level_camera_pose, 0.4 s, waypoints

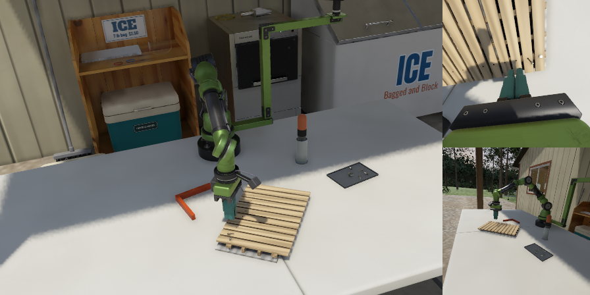R -35 786 1012, 0 100 0, -36 0 -93, 6. Camera 1622, -4 49 87, 100 8 0
R491697503500600500464500407006

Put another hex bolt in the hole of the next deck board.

R497700500475596510464500407004
